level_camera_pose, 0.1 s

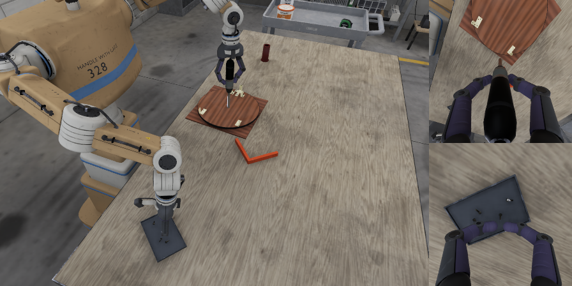R -149 798 425, -13 99 -1, -8 0 100, 8, tips 0 -13 130, 0 12 130. L 61 568 887, 3 100 -3, 97 -2 24, 24, tips 0 20 146, 0 -20 146. Base. Camera 824, 1 71 70, 100 -1 0
R463700356487599499492500600008t500500500i500500500 L515642472503600497597498524024t500500500i500500500 B500500500

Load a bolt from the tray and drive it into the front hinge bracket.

R462701357487599499490500600009 L515642472502600497597498524009t500476489i500536481
